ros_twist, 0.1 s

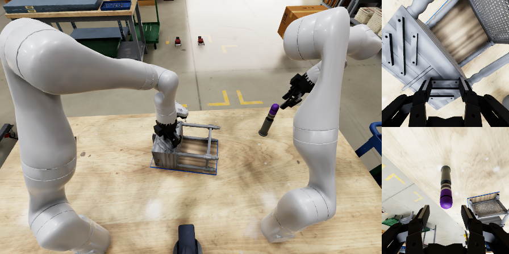R 507 -462 246, 18 32 -93, -87 50 0, 62. L 396 52 155, -1 0 -100, -78 -63 0, 52. Camera -84 -5 821, 63 -4 -77, -7 -100 0

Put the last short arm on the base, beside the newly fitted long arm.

right_twist: {linear: {x: 0.000, y: 0.000, z: 0.000}, angular: {x: 0.00, y: 0.00, z: 0.00}}
right_gripper: {position: 0.062}
left_twist: {linear: {x: -0.003, y: 0.001, z: -0.003}, angular: {x: 0.00, y: 0.00, z: 0.00}}
left_gripper: {position: 0.067}
